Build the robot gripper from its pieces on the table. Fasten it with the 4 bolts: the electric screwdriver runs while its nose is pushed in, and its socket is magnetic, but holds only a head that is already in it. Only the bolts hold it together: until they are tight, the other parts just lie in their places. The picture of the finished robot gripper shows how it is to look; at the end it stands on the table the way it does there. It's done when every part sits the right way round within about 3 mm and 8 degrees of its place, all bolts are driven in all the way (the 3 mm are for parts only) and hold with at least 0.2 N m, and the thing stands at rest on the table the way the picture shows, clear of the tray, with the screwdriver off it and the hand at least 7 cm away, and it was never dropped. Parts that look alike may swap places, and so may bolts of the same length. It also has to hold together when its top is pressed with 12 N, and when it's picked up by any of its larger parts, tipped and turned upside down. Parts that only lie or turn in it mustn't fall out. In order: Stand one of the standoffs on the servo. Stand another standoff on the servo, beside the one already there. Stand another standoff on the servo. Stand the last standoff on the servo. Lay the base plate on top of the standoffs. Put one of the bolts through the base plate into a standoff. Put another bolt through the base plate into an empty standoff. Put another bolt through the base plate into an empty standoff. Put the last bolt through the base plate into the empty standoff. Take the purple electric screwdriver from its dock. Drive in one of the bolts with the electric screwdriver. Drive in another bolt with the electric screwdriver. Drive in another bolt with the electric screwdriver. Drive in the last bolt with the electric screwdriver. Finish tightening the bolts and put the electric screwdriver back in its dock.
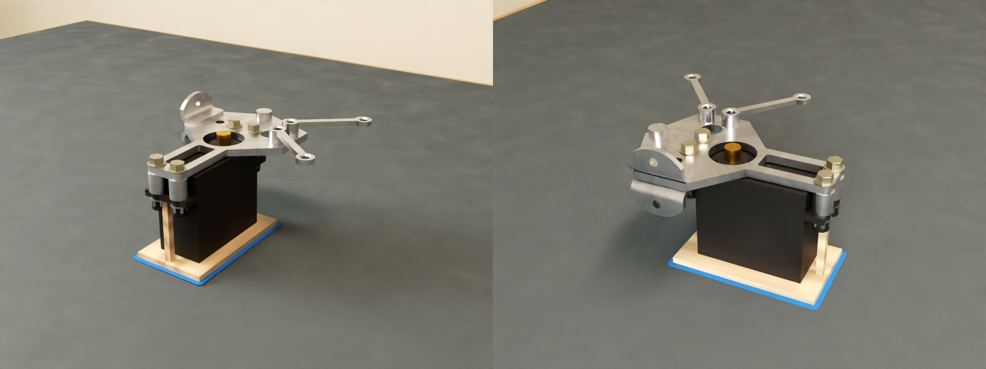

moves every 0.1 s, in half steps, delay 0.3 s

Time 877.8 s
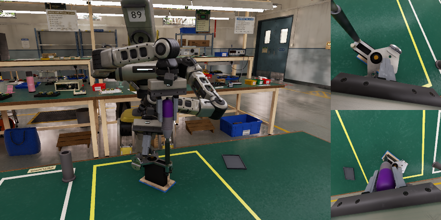C516 R500555412501600499404500472036e442511454 L480594426490580442401500517000e554563477

hold
hold
hold
hold
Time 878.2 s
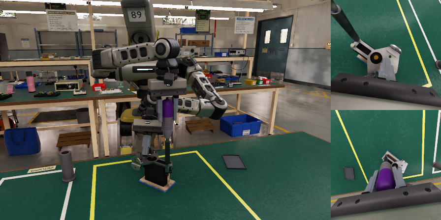C516 R500555412501600499404500472036e442511454 L480594426490580442401500517000e554563477

hold
hold
hold
hold
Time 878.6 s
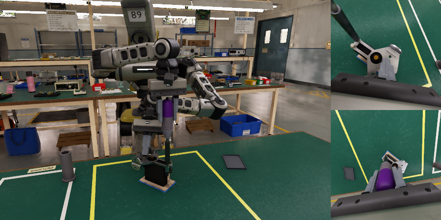C516 R500555412501600499404500472036e442511454 L480594426490580442401500517000e554563477

hold
R499502497
R499506497
R499510497
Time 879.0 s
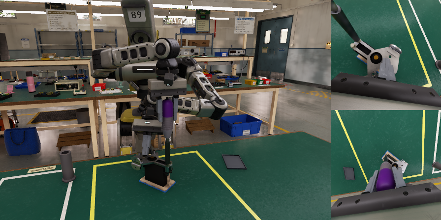C516 R500555412501600499404500472036e442511454 L480594426490580442401500517000e554563477

R499510497
R499512497
L504518500
hold
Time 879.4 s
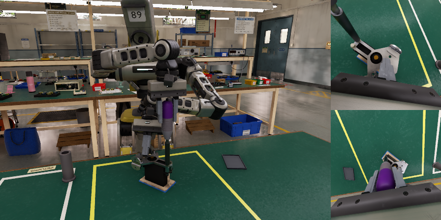C516 R500556411501600499404500472036e442511454 L480594426490580442401500517000e554563477

hold
hold
hold
R501502498
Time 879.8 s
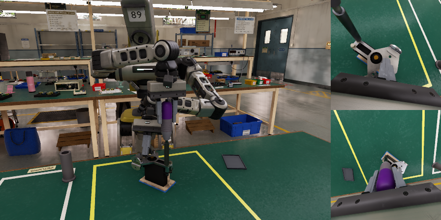C516 R500557411500600499404500472036e442512454 L480594426490580441401500517000e554564477

R501506498
hold
hold
R501508498
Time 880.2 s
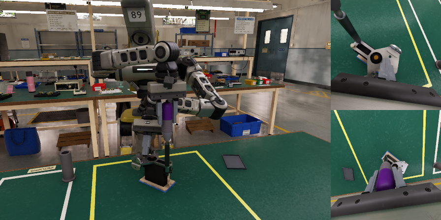C516 R500557412500600500404500472036e442512454 L480594426490580441401500517000e554564477

hold
hold
hold
R500508496
